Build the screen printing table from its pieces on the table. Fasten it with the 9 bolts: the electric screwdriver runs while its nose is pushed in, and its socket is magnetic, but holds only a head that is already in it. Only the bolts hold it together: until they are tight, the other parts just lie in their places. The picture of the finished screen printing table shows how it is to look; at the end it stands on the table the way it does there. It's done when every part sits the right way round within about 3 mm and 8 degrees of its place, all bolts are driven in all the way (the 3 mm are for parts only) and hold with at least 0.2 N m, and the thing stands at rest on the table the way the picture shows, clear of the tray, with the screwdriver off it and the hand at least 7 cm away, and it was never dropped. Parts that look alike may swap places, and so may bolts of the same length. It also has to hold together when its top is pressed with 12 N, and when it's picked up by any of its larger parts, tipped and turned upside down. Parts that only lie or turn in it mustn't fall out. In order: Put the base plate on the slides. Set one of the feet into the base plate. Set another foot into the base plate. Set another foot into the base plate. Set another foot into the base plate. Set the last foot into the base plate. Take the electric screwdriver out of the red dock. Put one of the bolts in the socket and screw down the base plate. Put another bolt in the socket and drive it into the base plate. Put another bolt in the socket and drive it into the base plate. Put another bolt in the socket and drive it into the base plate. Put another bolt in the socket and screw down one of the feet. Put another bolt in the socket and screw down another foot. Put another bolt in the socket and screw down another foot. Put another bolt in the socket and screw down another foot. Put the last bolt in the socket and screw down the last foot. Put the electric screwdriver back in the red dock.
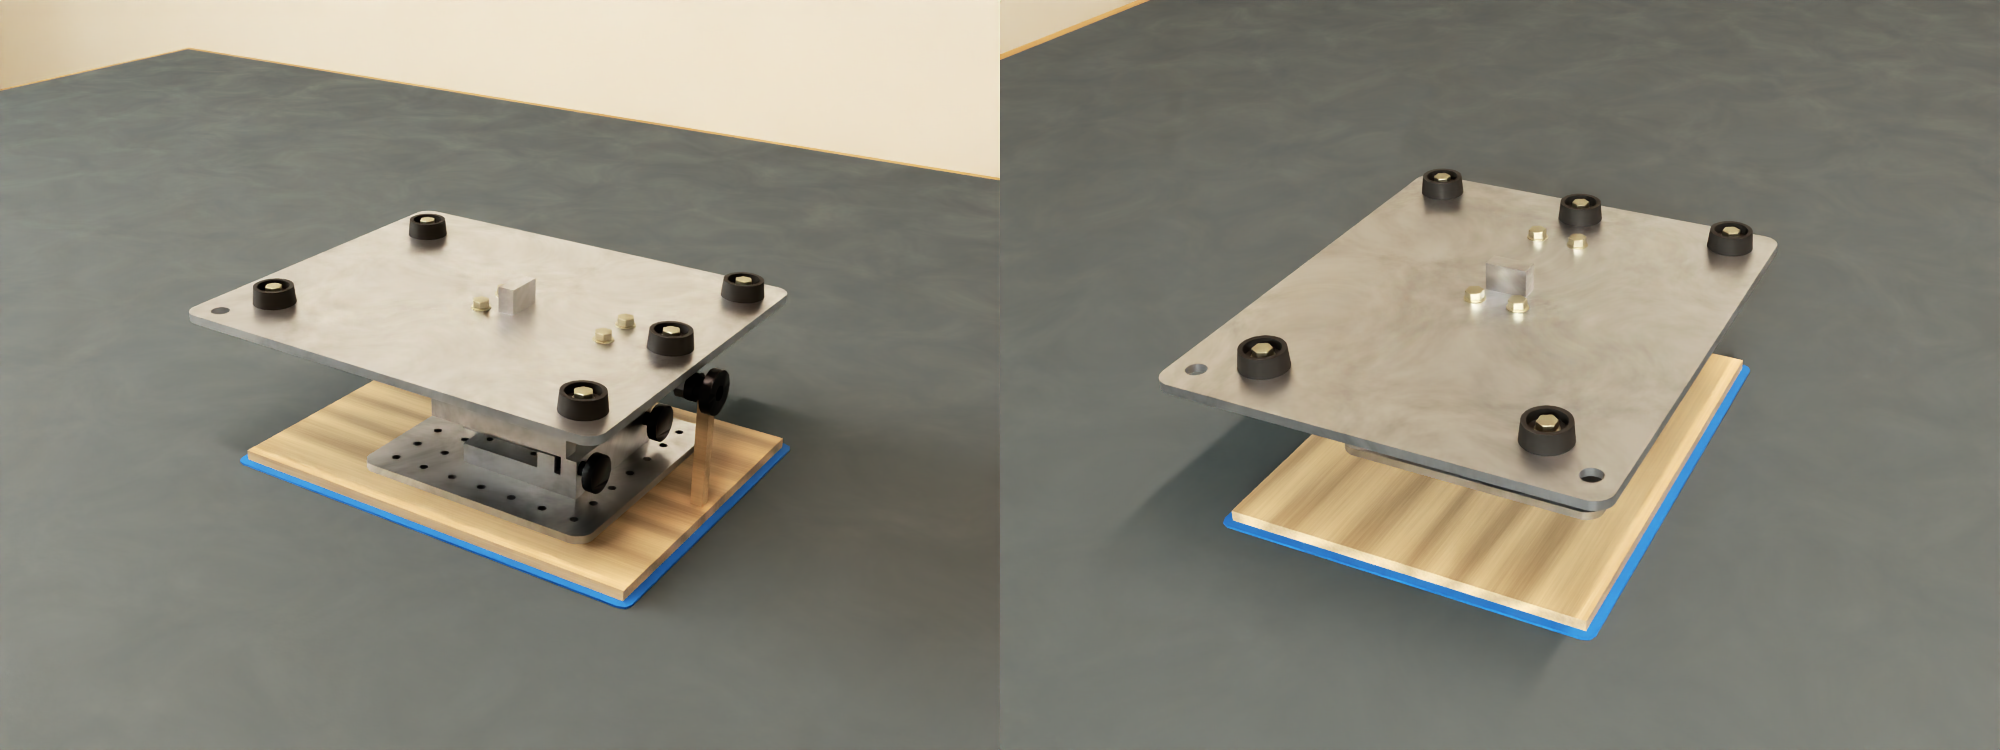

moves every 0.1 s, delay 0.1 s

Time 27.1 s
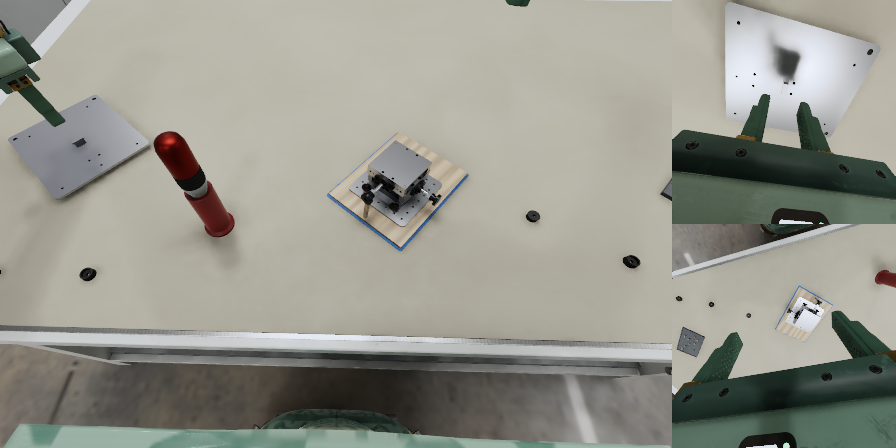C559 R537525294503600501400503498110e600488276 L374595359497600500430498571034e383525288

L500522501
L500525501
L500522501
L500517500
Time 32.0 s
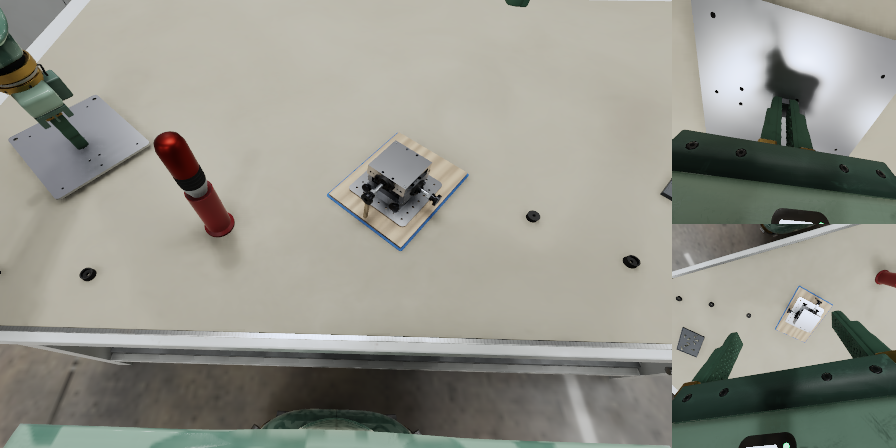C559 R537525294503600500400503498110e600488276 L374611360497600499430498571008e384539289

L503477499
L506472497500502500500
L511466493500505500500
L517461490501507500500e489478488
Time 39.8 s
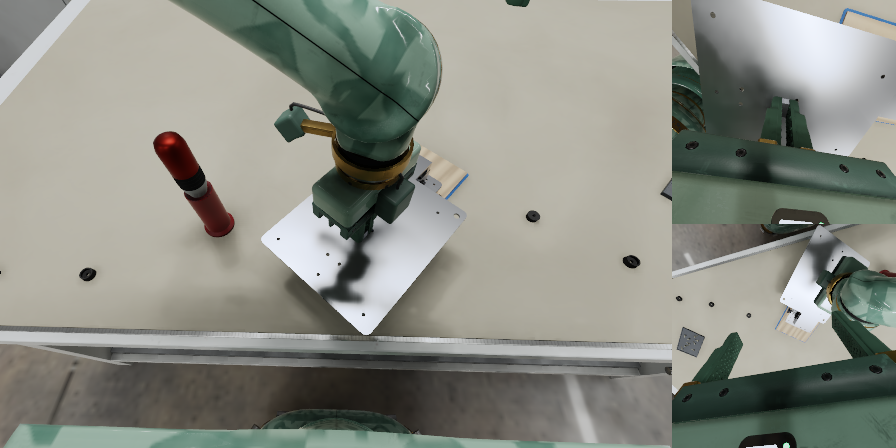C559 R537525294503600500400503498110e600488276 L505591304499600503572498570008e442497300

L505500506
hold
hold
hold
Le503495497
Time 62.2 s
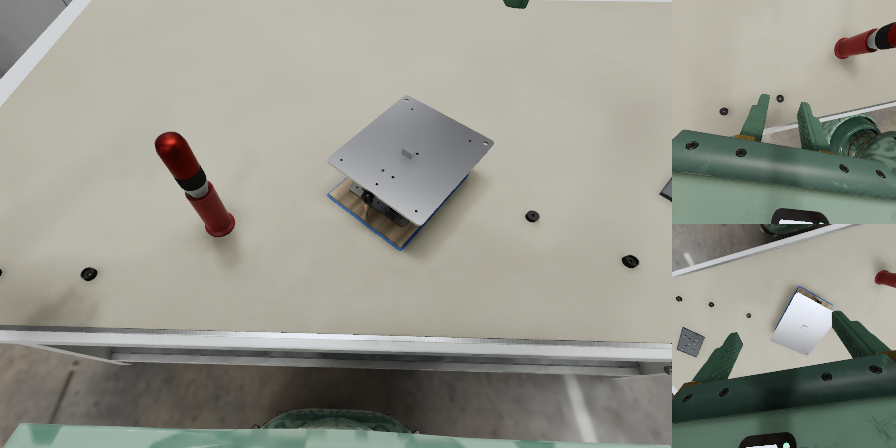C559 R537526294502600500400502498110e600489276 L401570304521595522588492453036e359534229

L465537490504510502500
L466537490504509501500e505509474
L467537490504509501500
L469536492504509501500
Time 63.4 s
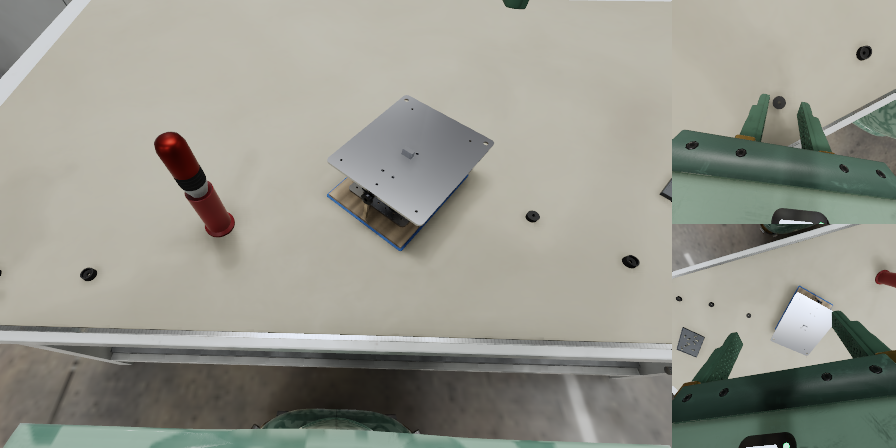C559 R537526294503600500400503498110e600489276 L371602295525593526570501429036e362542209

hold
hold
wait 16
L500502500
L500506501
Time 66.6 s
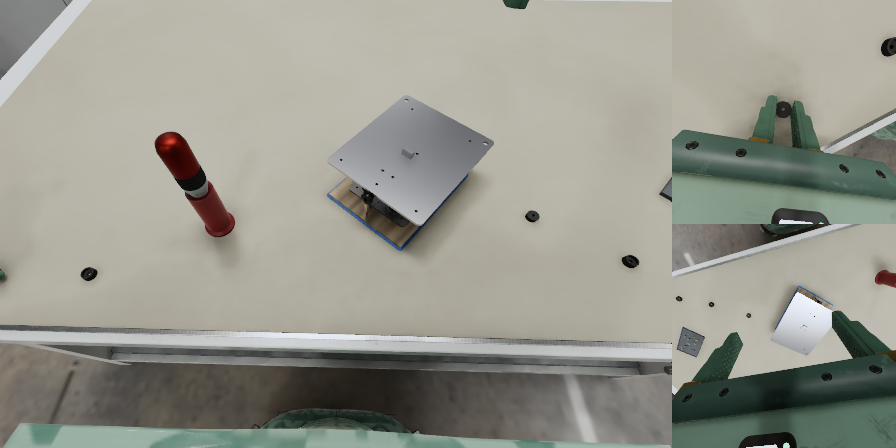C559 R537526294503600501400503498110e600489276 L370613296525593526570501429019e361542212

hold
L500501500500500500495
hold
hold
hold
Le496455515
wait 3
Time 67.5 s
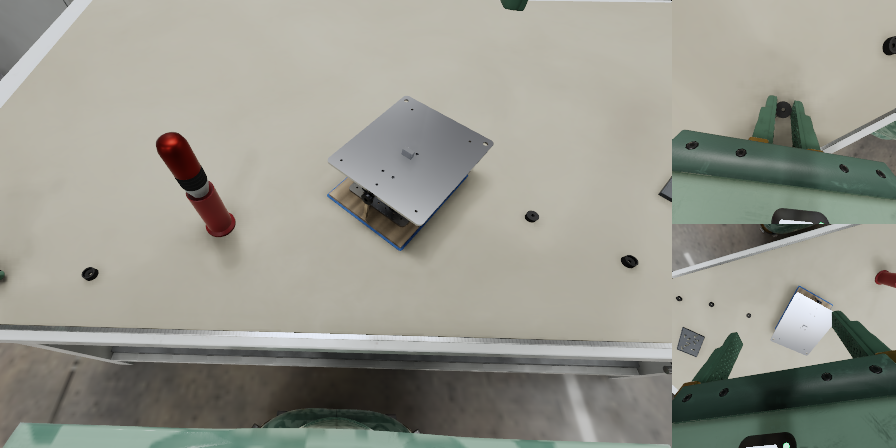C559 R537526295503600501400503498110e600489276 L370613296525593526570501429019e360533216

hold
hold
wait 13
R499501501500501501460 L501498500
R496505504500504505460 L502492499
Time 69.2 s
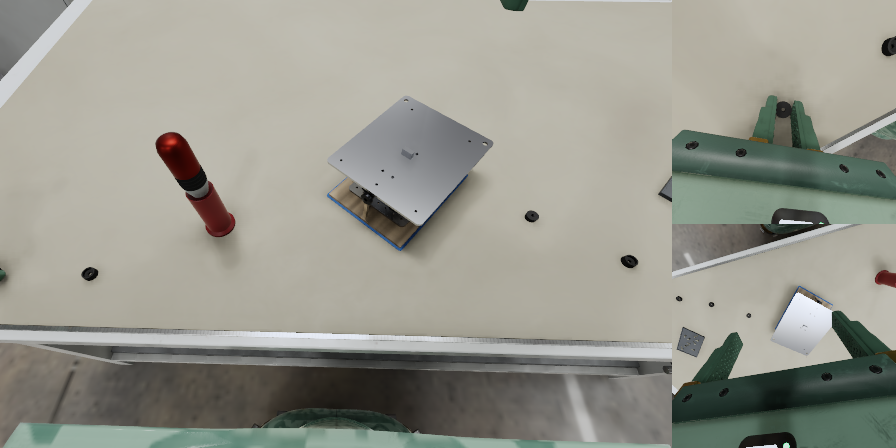C559 R537526295503600501400503498110e600489276 L370613296525593526570501429019e360531216

R493510508499507511460 L503483499500501500500
R488516513497512518460 L507472500501504500500
R484520518495516522468 L513464502501508499500
R481522521494517525500 L519459505502513498500
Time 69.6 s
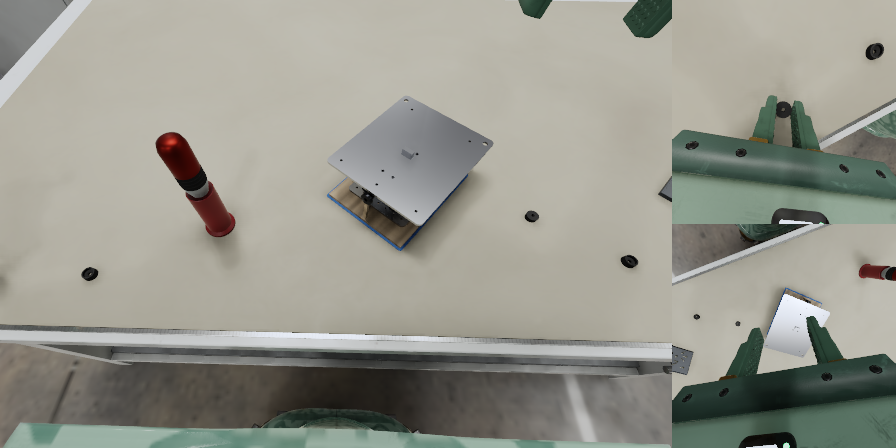C559 R532530298487599499401487509038e604497280 L372606297526593526568502427019e361530214

R479522522492517527500 L523456507502516498500
R479521521490517528500 L526454506503517498500e499503505
R480521521488517528500 L528455505503518497500
R480521521487516527500 L527455505504518496500
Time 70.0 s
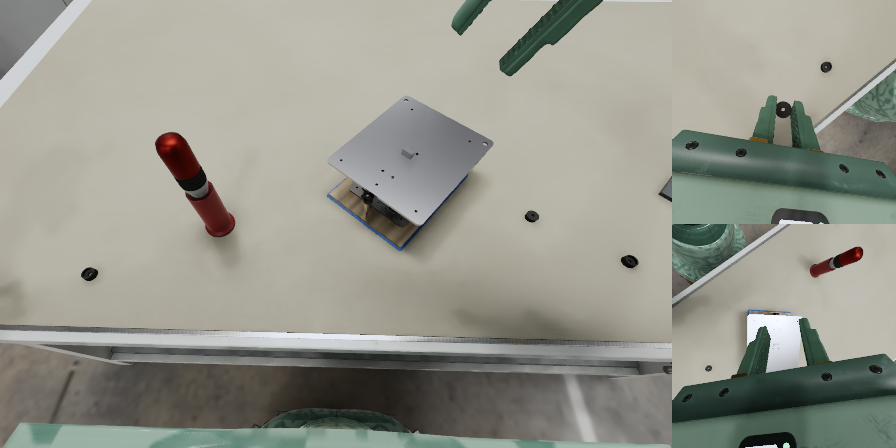C559 R520539307450587495418455536036e611516284 L381587299533592523551503414019e361529214

R481520521485514527500e510543497 L526455505504518496500
R483520522484512527500 L528455505505518496500
R484520523483511527500 L533456507506519496500
R484519520483509526500 L539461510508522495500
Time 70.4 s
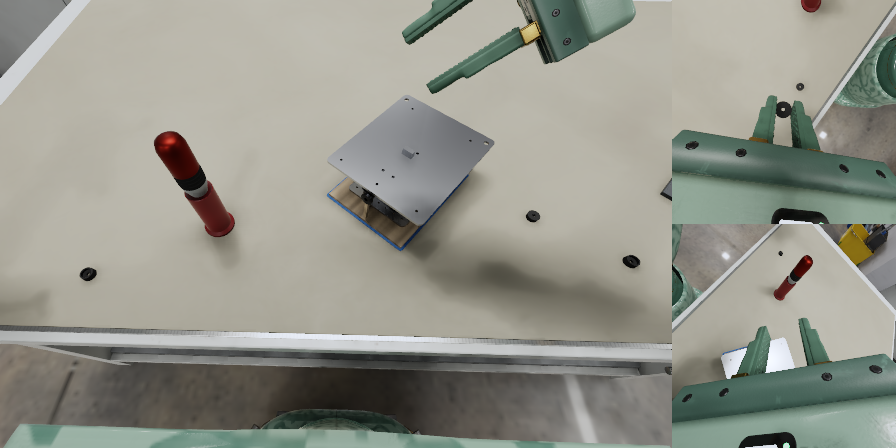C559 R510546315420559492450440563036e615535283 L393567300542589519527507404019e360529219

R486516517484507523500 L545467511510525494500
R489512514488505517500 L550474511512527493500
R494508509492503511500 L553480509514529492500
R497503504496502506500 L554486508516529491500
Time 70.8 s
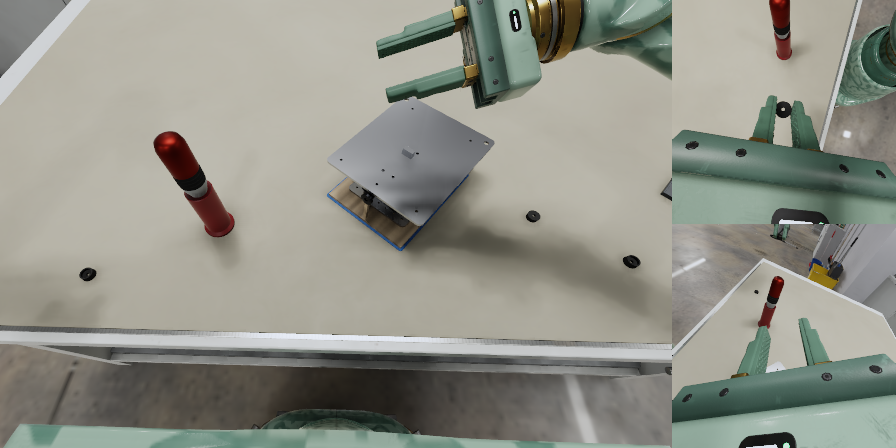C559 R503551323405528491477445580036e613552283 L411553304554583514493521402019e359531233

L554491508517529491500
L554495510519528490500
L555497512521527489500
L556498511522526489500e510508534
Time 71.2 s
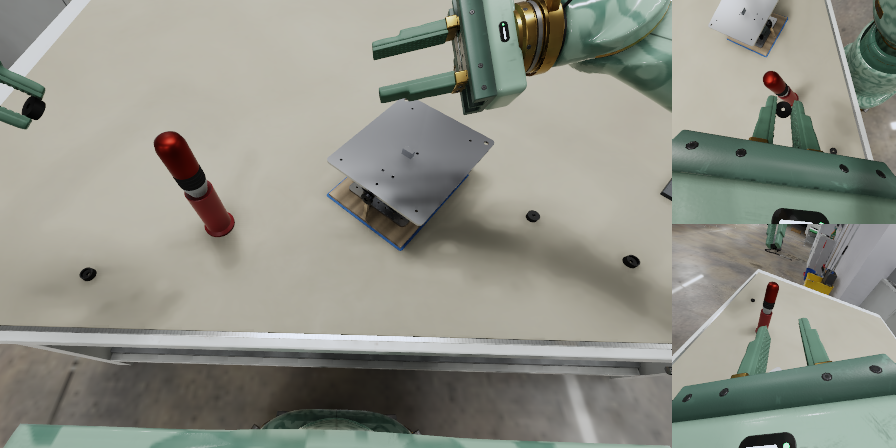C559 R502551324403523492481447583036e612554283 L434549308568573506457546422019e360534249

L555498511523524488500
L554499511524522487500
L553501512525521487500e518520537
L552501512526520487500
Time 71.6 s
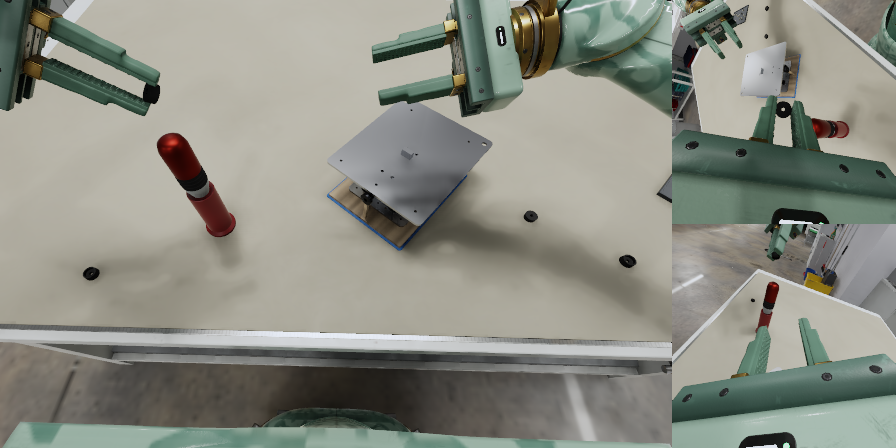C559 R502552325403523492481447583036e612555283 L458549314581559500445575462019e366541265

L552502511527519487500
L552503510528517486500
L552505510528515485500
L550506511528513486500e536534524
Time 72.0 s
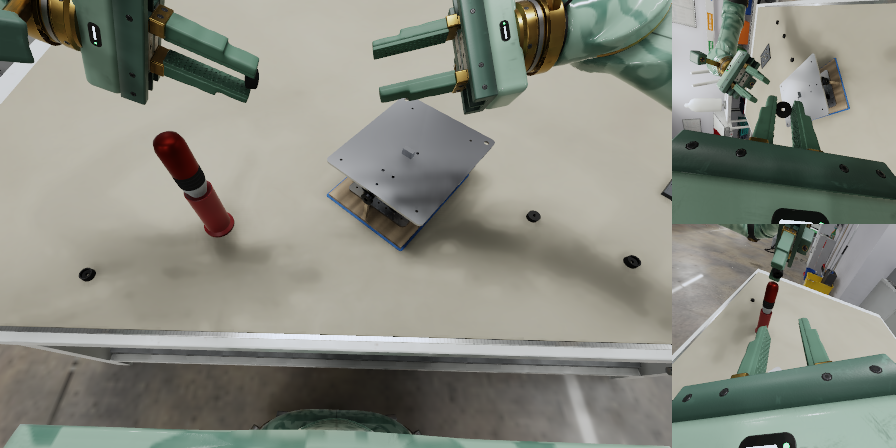C559 R502551324403523492481447583036e612554283 L481549319590544495456589511019e377551280

L545505510525510487500
L534504507519507490500
R500500499 L522504505512504494500
L510502503506501497500
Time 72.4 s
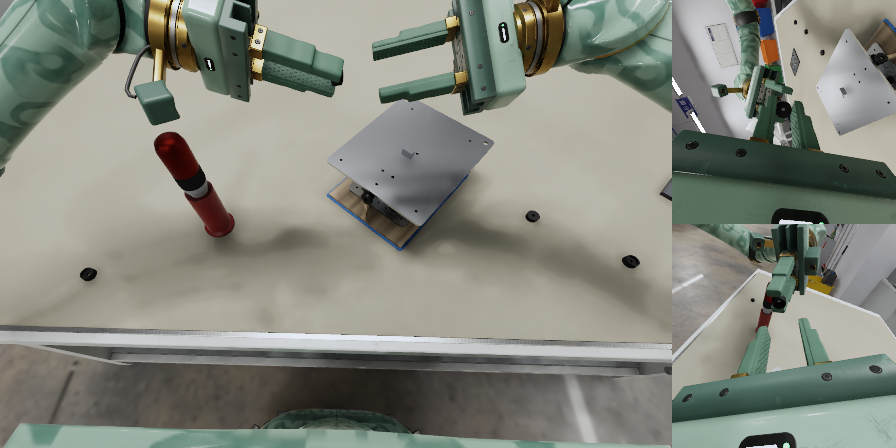C559 R502551324403523492481447583036e612554283 L499552324595530493477585548019e392565289

hold
hold
hold
hold
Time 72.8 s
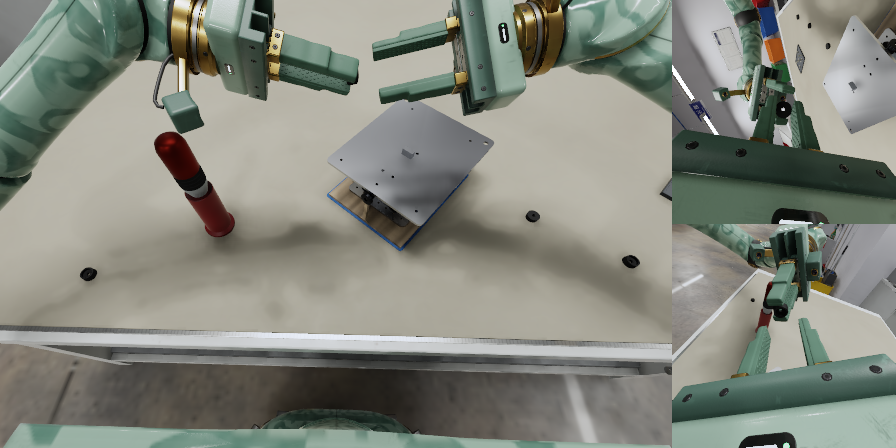C559 R502551324403523492481447583036e612554283 L502552325596528493480583553019e394567290

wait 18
R498499499
R494499498
R490499496
R488499495
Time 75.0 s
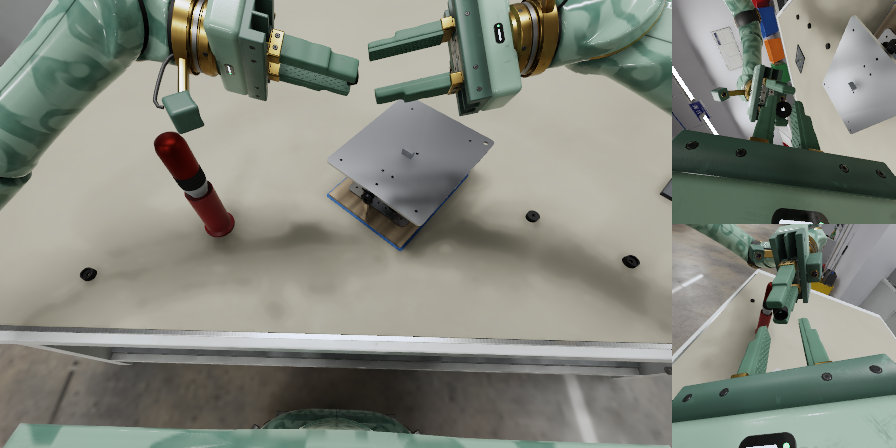C559 R501551324403523492481447583036e611555283 L502552325596528493480583553019e394567290

R489498496
R491498497
R493498498
R496499498
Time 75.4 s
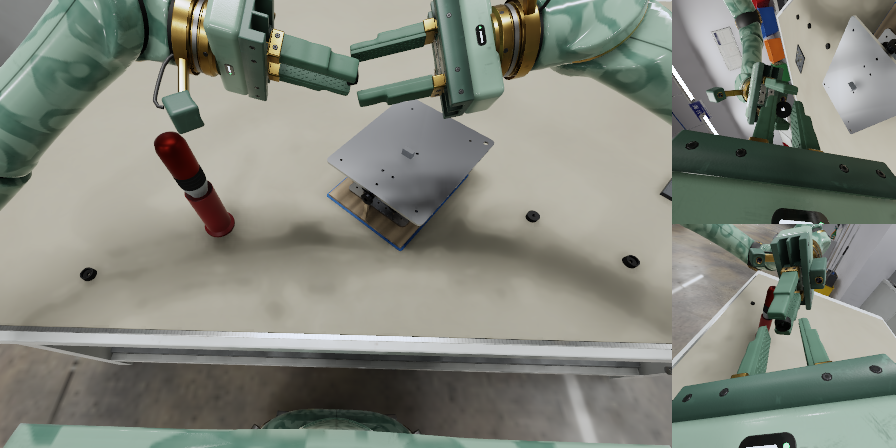C559 R496551323403523492481447583036e610555285 L502552325596528493480583553019e394567290

R499499499500499500479
hold
hold
L500500499
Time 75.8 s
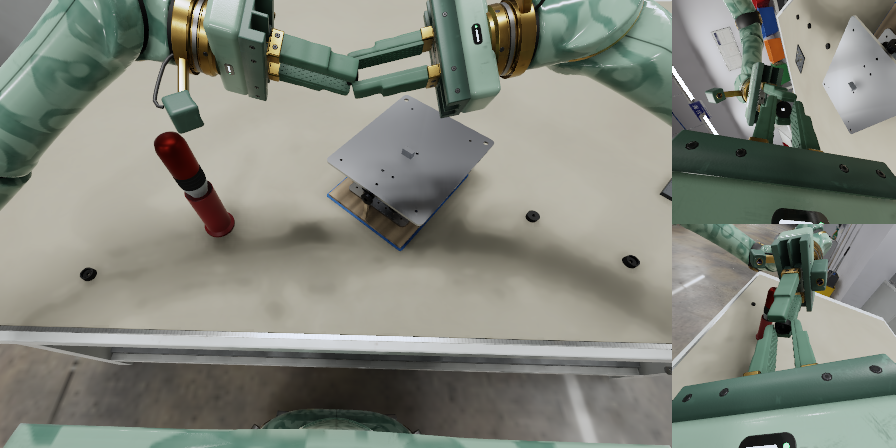C559 R496551322403523491480447583019e609555286 L502552325596528493480583553019e394567290

hold
R500500499500501500495
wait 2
R500499500
Re494516500
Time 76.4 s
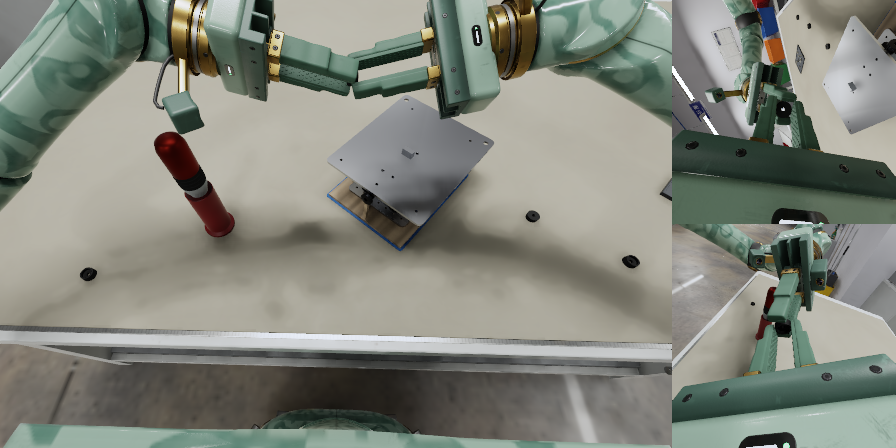C559 R496551322403523492481447583018e609555285 L502553325596528493480583553019e394567290

hold
hold
hold
hold
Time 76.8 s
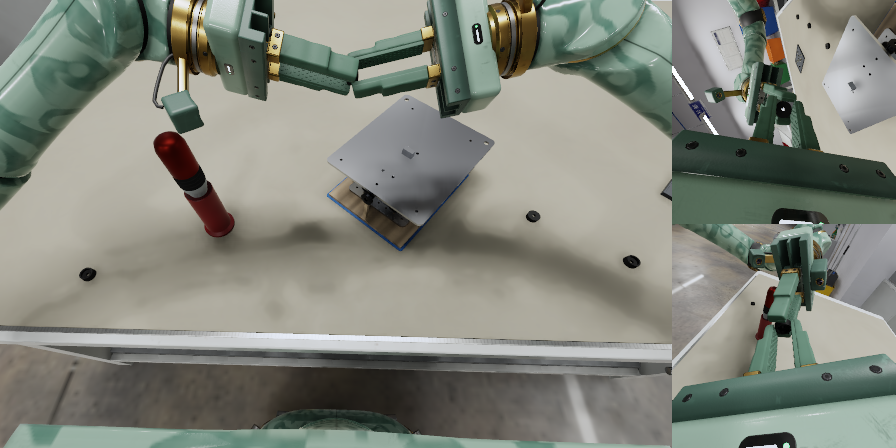C559 R496551322403523492480447583018e608558285 L502552325596528493480583553019e394567290

hold
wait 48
L500500499500501500517
hold
hold
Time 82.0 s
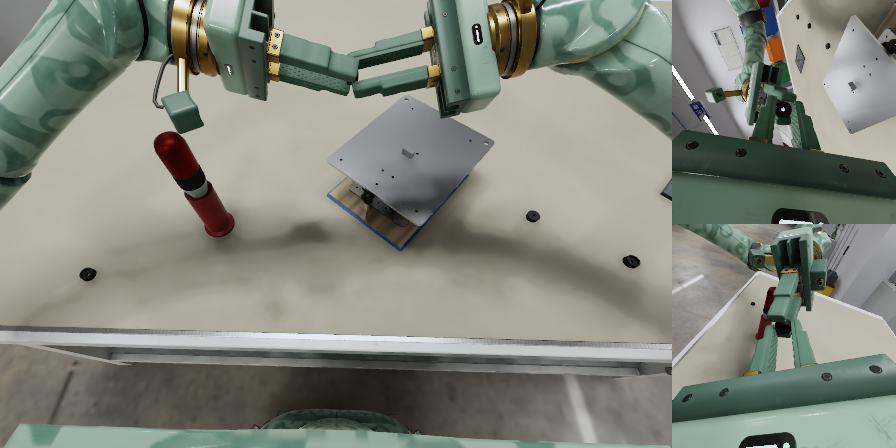C559 R496551323403523492481447583018e608558285 L502553325596528493480583553033e394567290

L500499500
hold
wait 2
R504500500 L494499498
R509501501501500500500 L486499497500500501500
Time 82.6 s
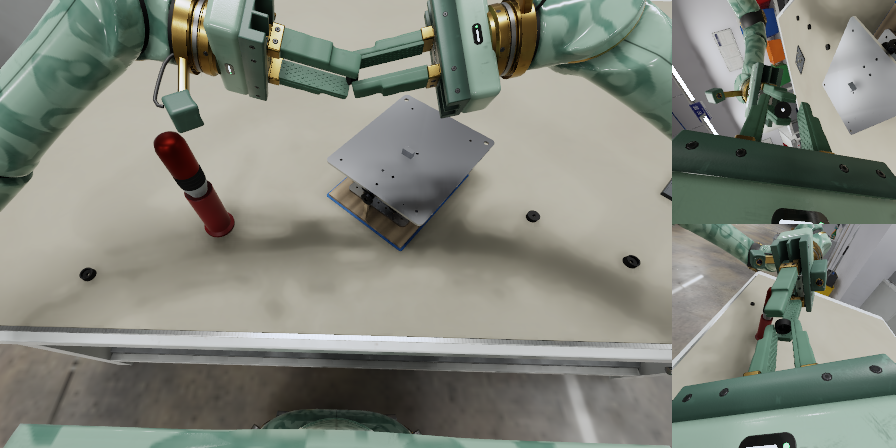C559 R496551323403523492481447583018e608558285 L502552325596528493480583553036e394567290

R510507504506499494500 L473500496503500508500
R509515506513499485500 L460502496506502517500
R503521507518498478500 L451505498508503525500e474459494
R498523506520497475500 L447506500509505531500
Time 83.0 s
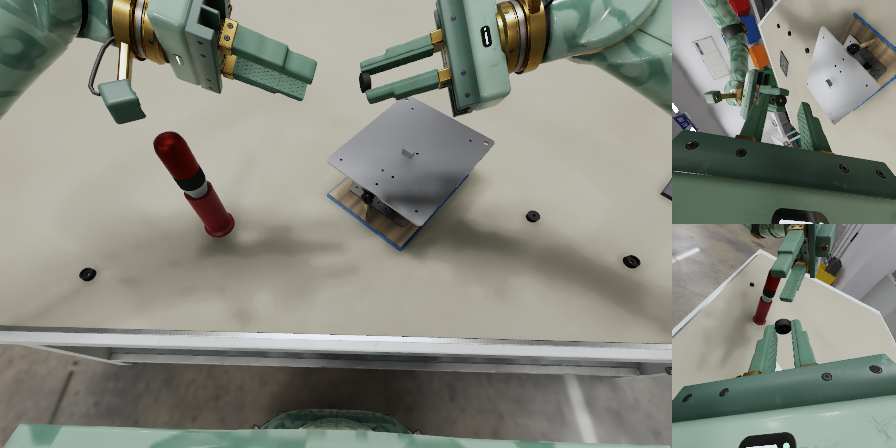C559 R500557325407538495472440575018e609555285 L488553323590544493467575557036e387561287

R495523506521496473500 L444507500510506535500
R494523506521495472500 L442508499510507536500
R494522505520493471500 L440506499508508536500
R495522505519492471500 L440504500507508536500
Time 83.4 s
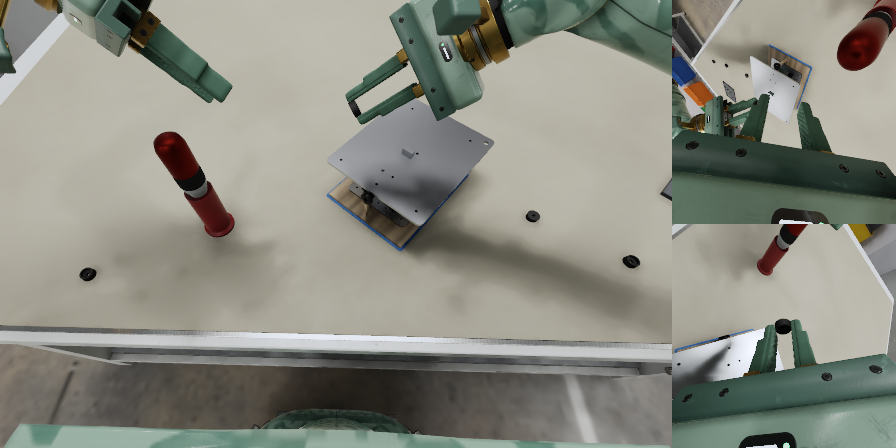C559 R499570328429571506442437552018e605543292 L463557323557582496443543570036e379543285

R496522505518491471500 L442502501506508535500
R496522505516491470500 L446501501505509533500
R496521506515490469500 L456500501504507527500
R496519506514489469500 L469500501502505520500e500478497
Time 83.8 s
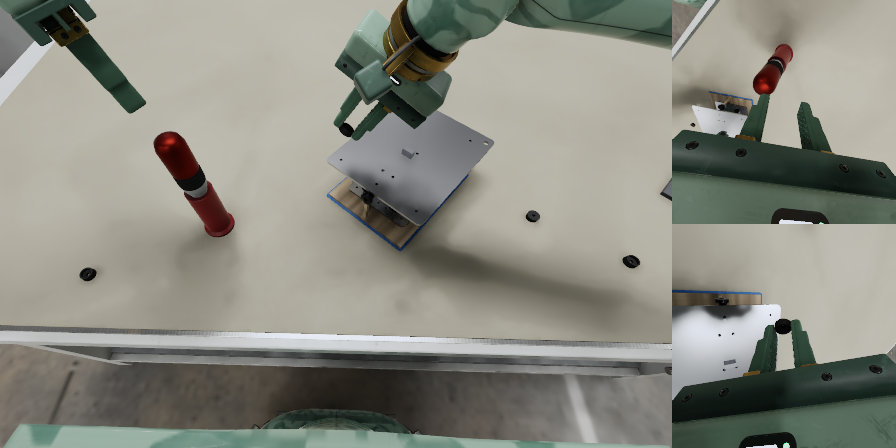C559 R499582332464591520413460527018e592530300 L438558324512599499439508579036e378530283

R497518505511489471500 L483499500501503512500
R497517504509490473500
R497514502507493480500 L499499499
R498511500504496488500
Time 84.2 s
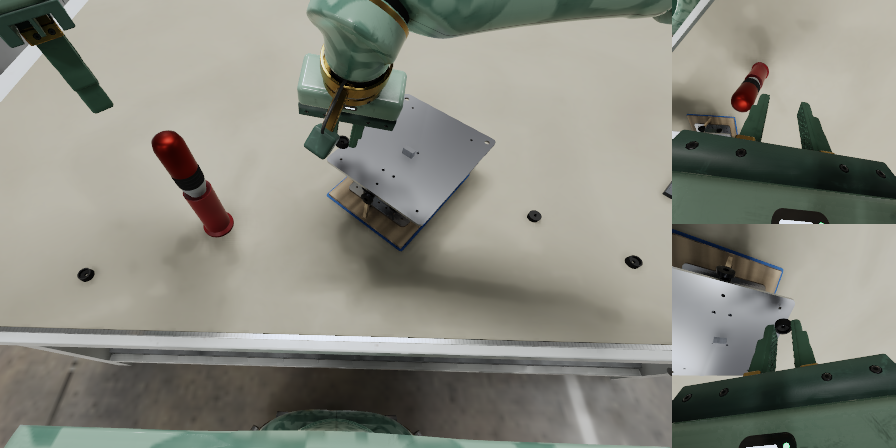C559 R500589335499595533400496509018e572517304 L432557323498600500442498581036e378523282

R500507500501498495500
hold
R499500499500500500500
hold
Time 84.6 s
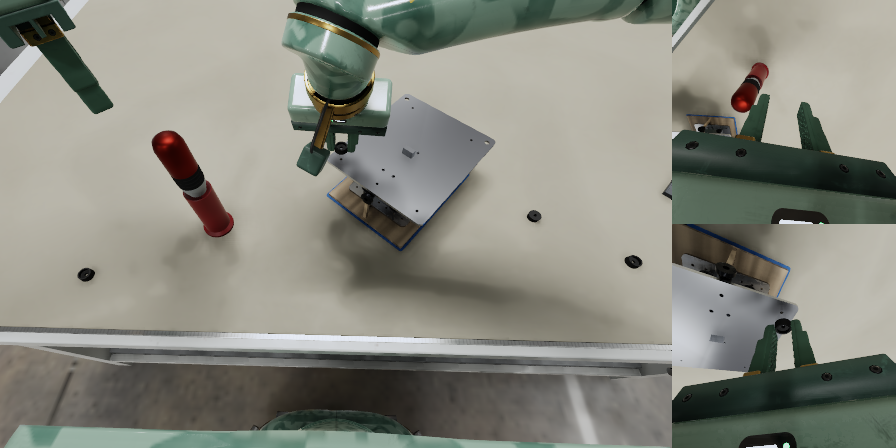C559 R501592335505594535400503506018e566516305 L432557323498600500442498581036e378523282

R500499499
hold
hold
hold
hold
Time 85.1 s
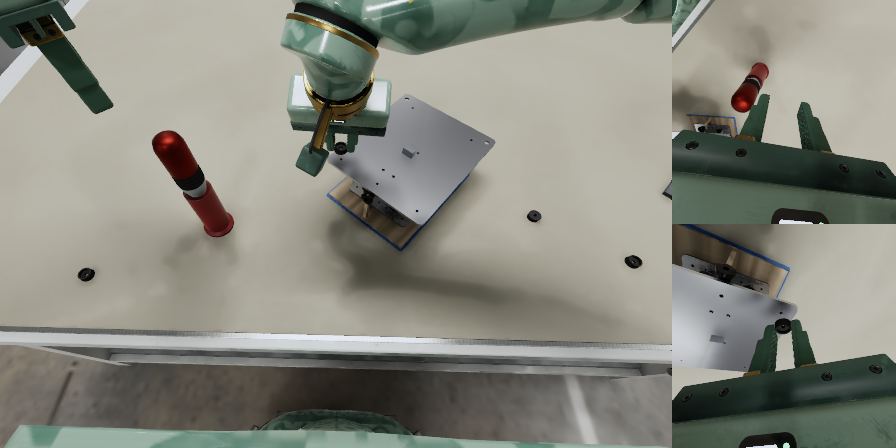C559 R501592335506594535400504506018e566516305 L432557323498600500442498581036e378523282

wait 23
R500500499
R500504500
R501507500
R501508500
R500508499
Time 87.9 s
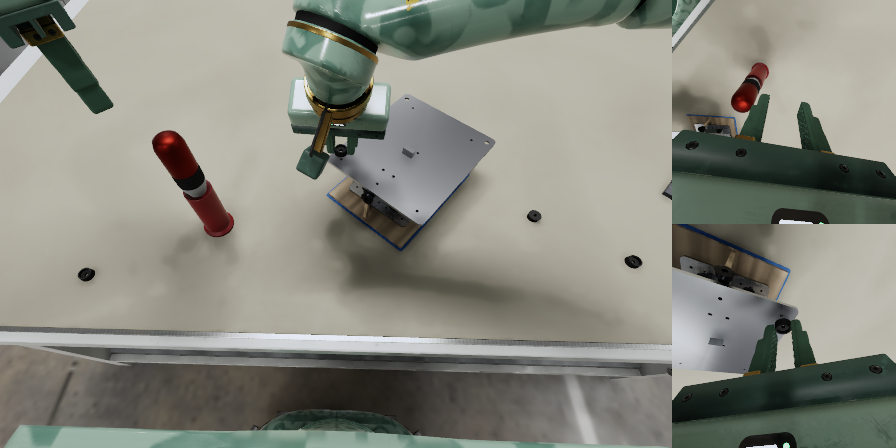C559 R501593335506594535400504506018e566517305 L432557323498600500442498581036e378523282

R500507499
R500505500
hold
R500500499500500500515
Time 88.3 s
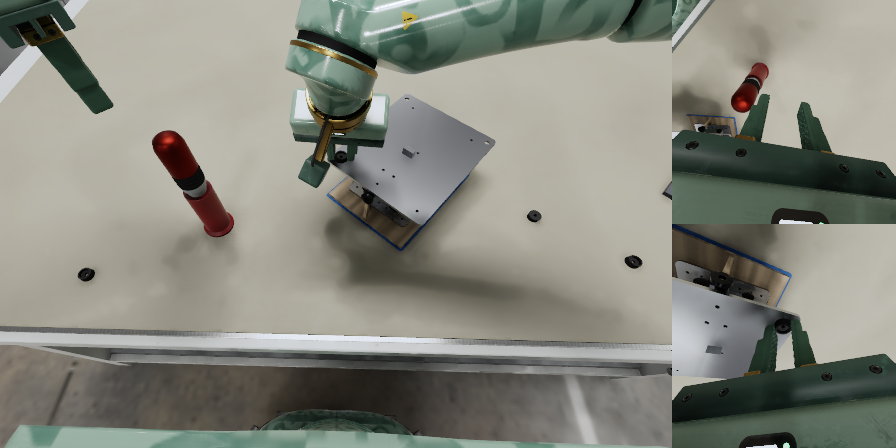C559 R501597335505594535400503506018e565519306 L432557323498600500442498581036e378523282

R500500499500500500512
hold
hold
hold
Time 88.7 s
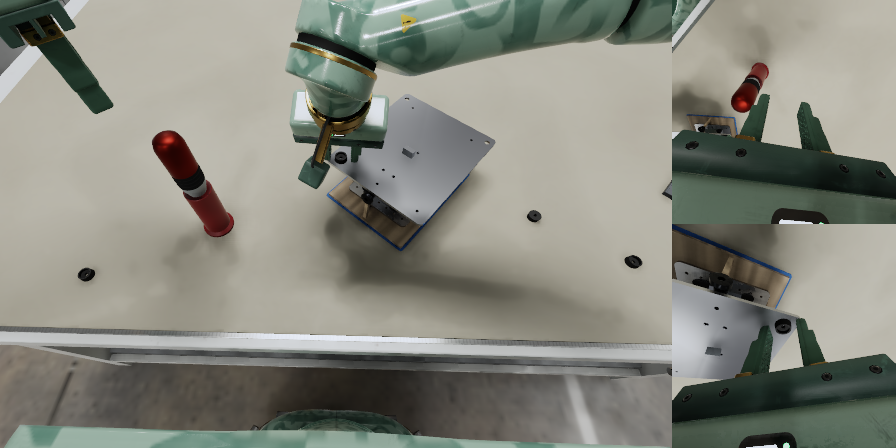C559 R501597335505594535400503506030e565519306 L432557323498600500442498581036e378523282

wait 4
Re494485496
hold
R500499499
hold
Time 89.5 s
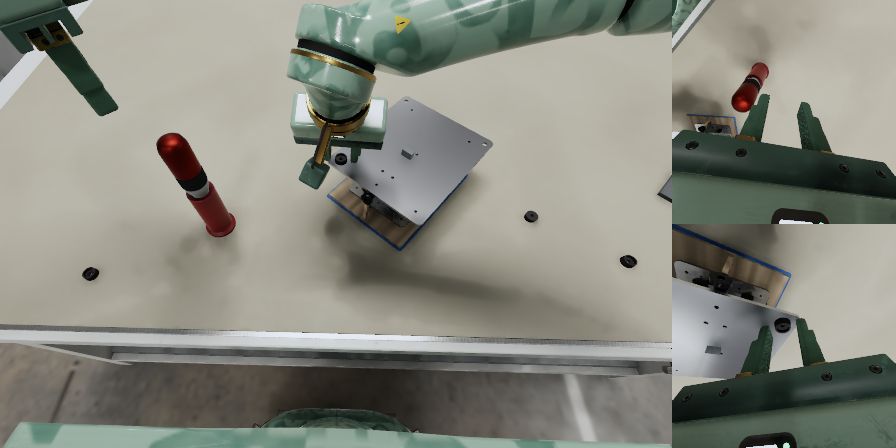C559 R501599336506594535400504506030e564517306 L432558324498600500442498581036e378524283

hold
hold
hold
hold
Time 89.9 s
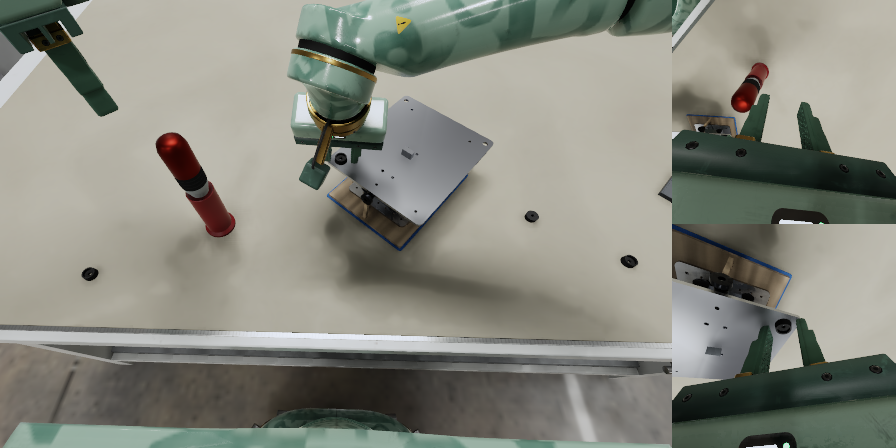C559 R501598336505594535400504506030e564517306 L432558324498600500442498581036e378524283

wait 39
R500498499
R500493499
R503487499500501500505
R515483494500503500500
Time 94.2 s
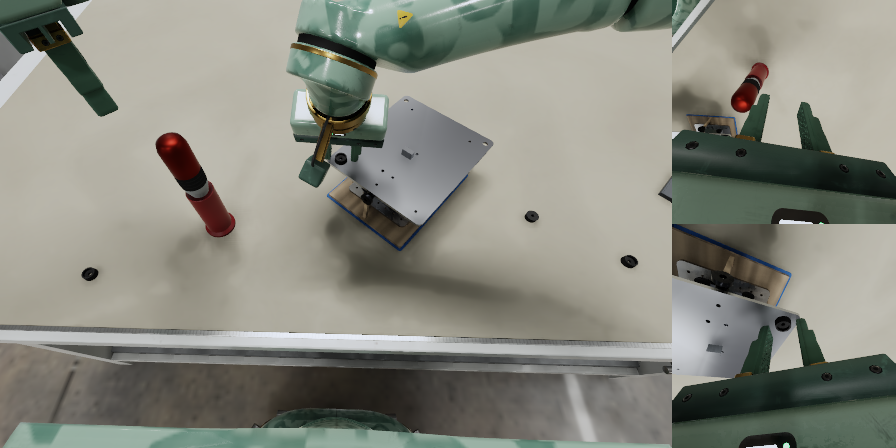C559 R501597336506594535400504506030e564516305 L432558324498600500442498581036e378524282

R529484488499506500500
R541488484498509501500
R548492482498510501500
R552494482498511500500
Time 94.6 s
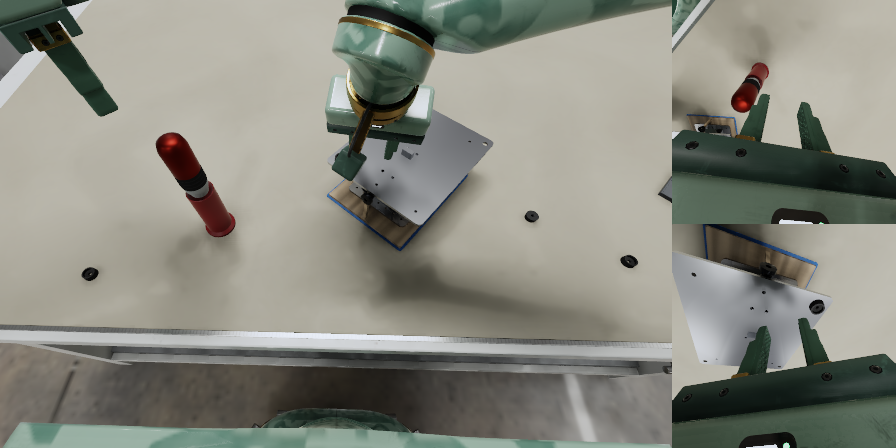C559 R514591331508594533401502516035e575511302 L432558324498600500442498581036e378524283

R552495482498511500500
R552495481499511500500
R552495480499512499500
R551496481498512499500
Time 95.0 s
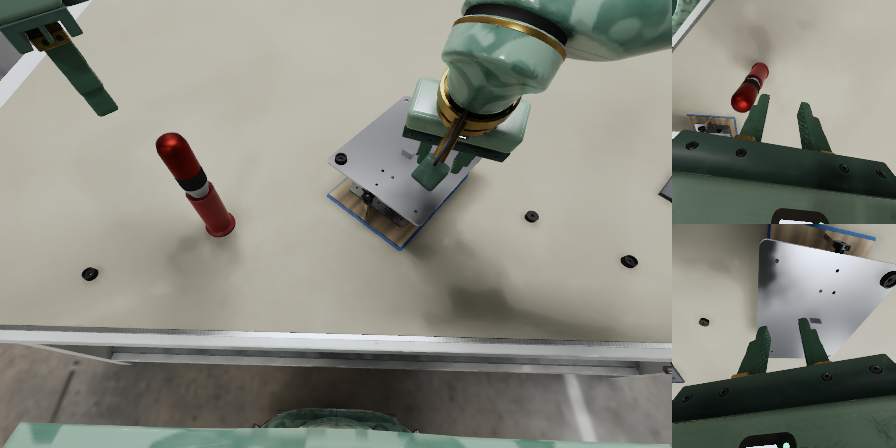C559 R536588323512595530405502532035e594508293 L432558324498600500442498581036e378524282

R550497481498512500500
R549498481499511500500
R549498480499511499500
R550499480499512499500
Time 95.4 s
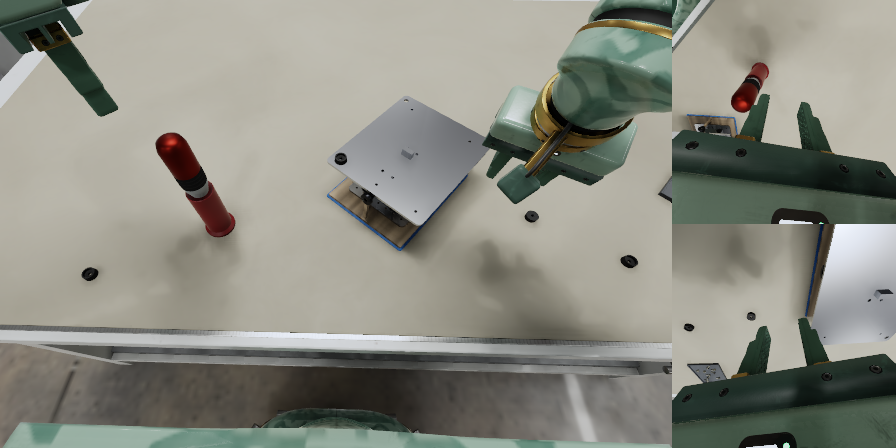C559 R557587314516595526412502547035e612509280 L432558324498600500442498581036e378524282

R552499481499512499500
R551499481500511499500e532525455
R549499480500511498500e528534454 Le501501501
R551501480500512498500
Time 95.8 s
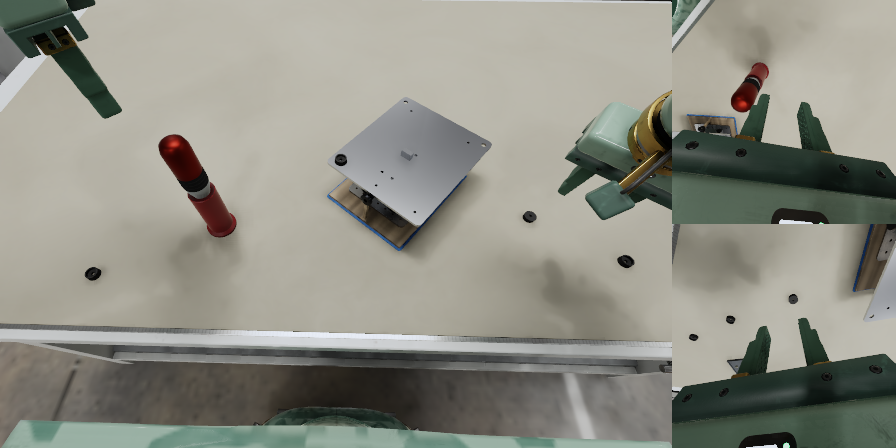C559 R579588308520595523421502561035e627519261 L432560325498600500442498581036e378526283

R552505483499512498500e518540451
R552507482500511498500
R551512478500511498500
R551515481500511498500e501530455
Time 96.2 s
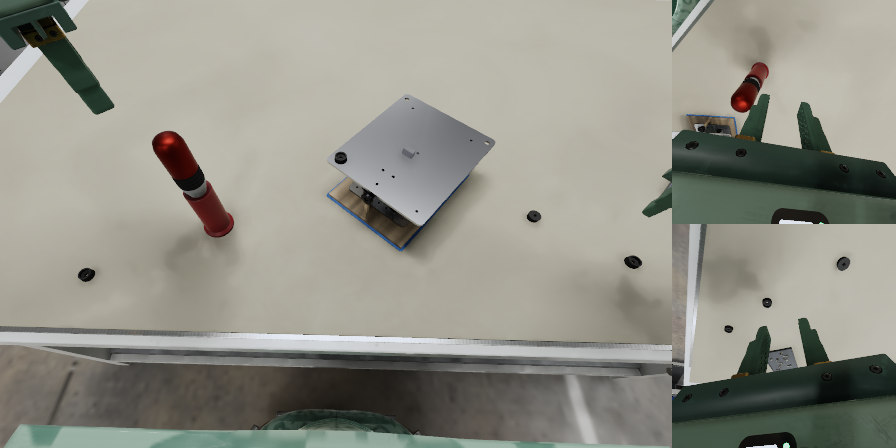C559 R601588298525595519432503573035e635532238 L432557324498600500442498581036e378524282

R551517484500511498500
R548521484500511498500e496514463
R546524483501510498500
R543524483501510498500e495504471
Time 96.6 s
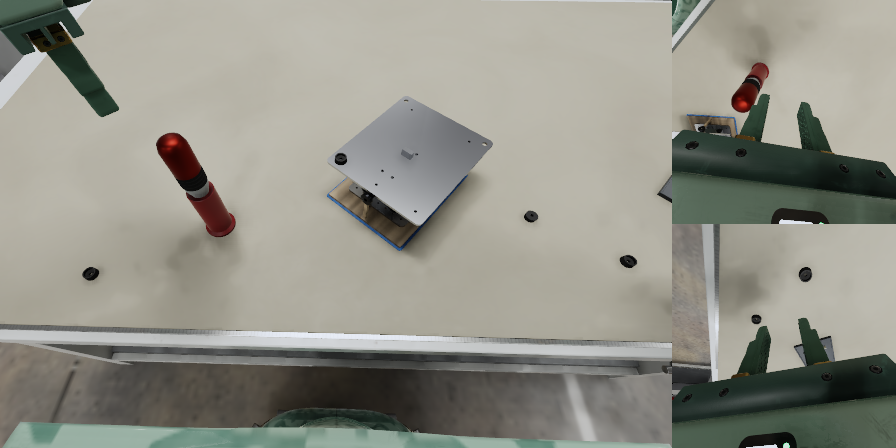C559 R621598292529595515445503583035e635545221 L432559325498600500442498581036e378525283

R539523484501509498500
R531518487500507498500e496498484
R521511491500505498500
R511506494
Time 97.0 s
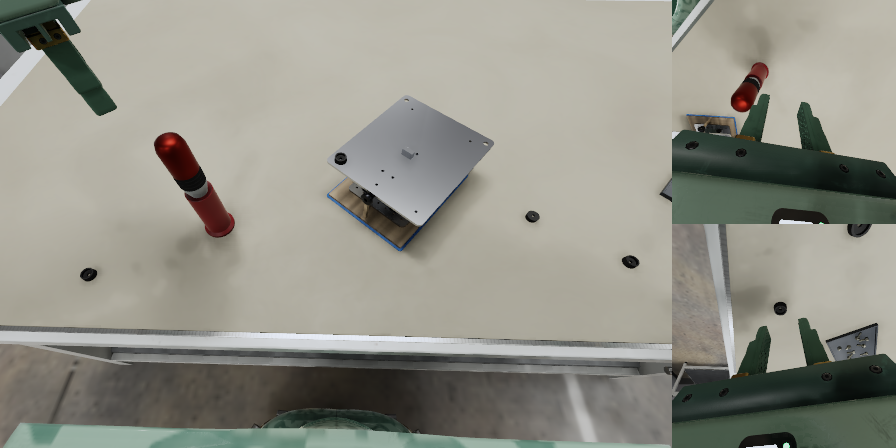C559 R636606286532594512455504589035e633546210 L432558324498600500442498581036e378525283

R504502498
hold
hold
hold
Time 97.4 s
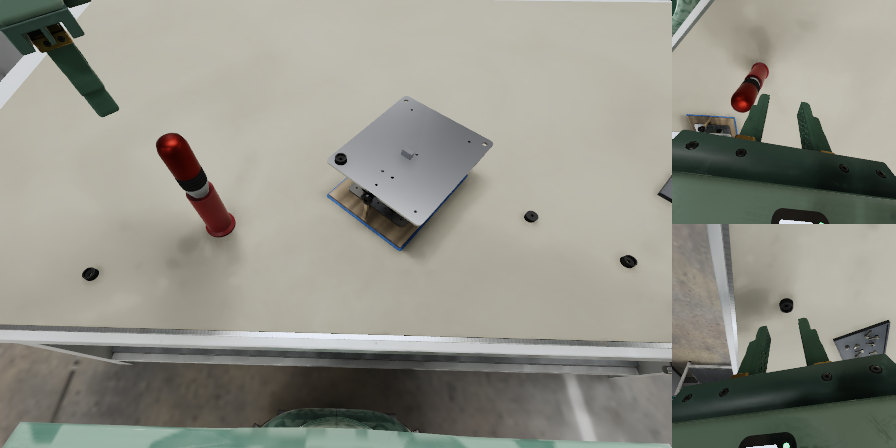C559 R638608285533594512456504590035e632546209 L432558324498600500442498581036e378525283

hold
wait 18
R500502500
R500506502
R500511503
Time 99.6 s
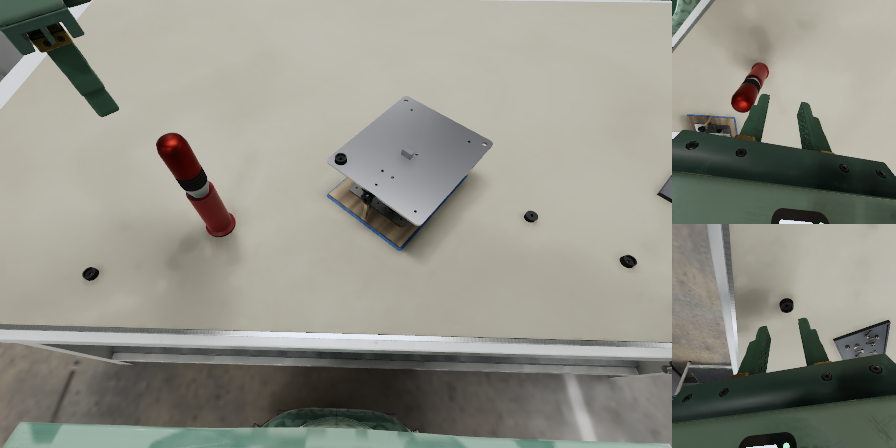C559 R638608285533594512456504590035e632546209 L432558324498600500442498581036e378525283

R500516504
R500517504
R500515502
R500511500
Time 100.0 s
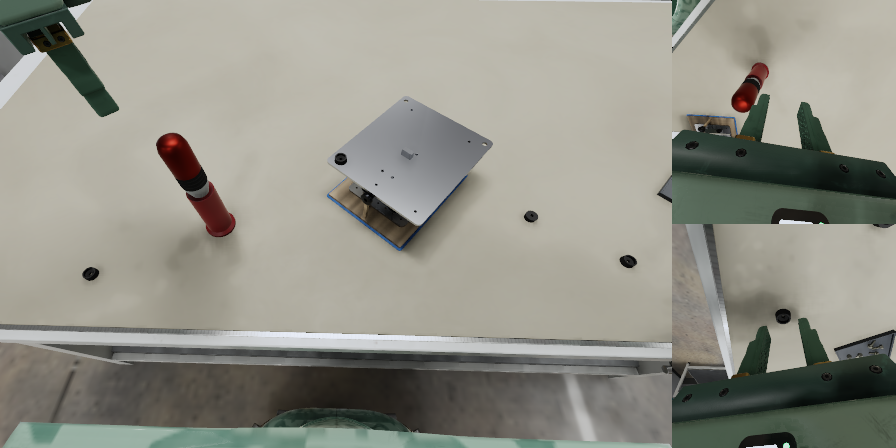C559 R638614287533594512456505590035e633545212 L432558324498600500442498581036e378525283

R500507500
R500504500
hold
R500501499500500501480
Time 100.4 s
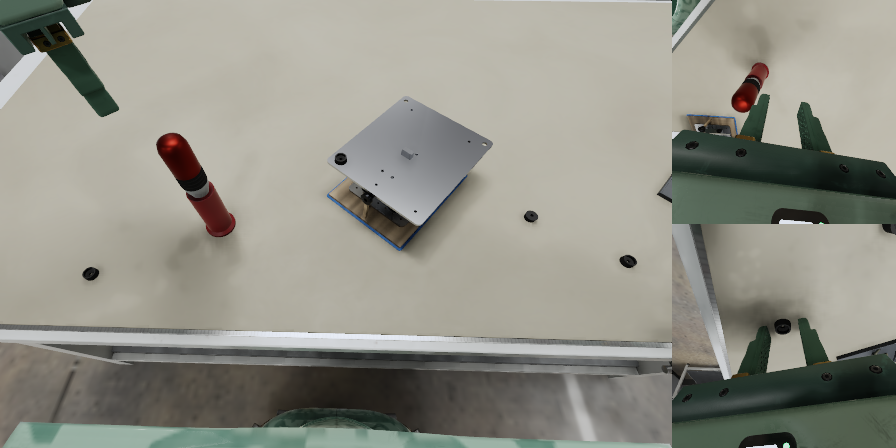C559 R638618287533594512456504590035e634545213 L432558324498600500442498581036e378525283

hold
R500501499500500500500
hold
hold
